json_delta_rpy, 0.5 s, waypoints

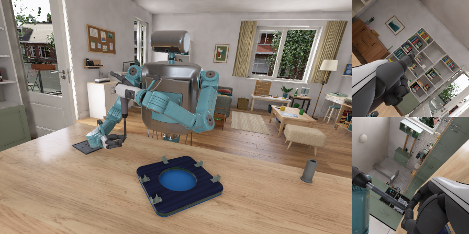R 499 -47 157, -33 91 24, 94 34 0, 0, tips 18 39 106, 19 52 108, 6 44 67. L 453 -91 388, -76 -64 10, -65 76 -5, 0, tips 66 -95 79, 21 -33 67, 5 -29 62. Base. Camera 1108 356 497, -91 -27 -30, -31 95 7

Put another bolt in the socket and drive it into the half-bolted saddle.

{"right": {"position": {"x": -0.1, "y": 0.1, "z": 0.4}, "thumb": {"thumb_x": 0.0, "thumb_y": 1.3, "thumb_z": -0.9}, "index": {"index_x": 0.3, "index_y": -1.8, "index_z": -1.0}, "middle": {"middle_x": 0.0, "middle_y": 0.1, "middle_z": 0.2}}, "left": {"position": {"x": 1.4, "y": -3.0, "z": -0.3}, "rotation": {"roll": 0.3, "pitch": 0.0, "yaw": 3.6}, "thumb": {"thumb_x": -2.3, "thumb_y": -0.9, "thumb_z": 0.2}, "index": {"index_x": 0.0, "index_y": -3.0, "index_z": -5.8}, "middle": {"middle_x": 0.2, "middle_y": -5.1, "middle_z": -4.8}}, "base": {"forward": -0.2, "left": 0.2, "turn_left": 0.0}}
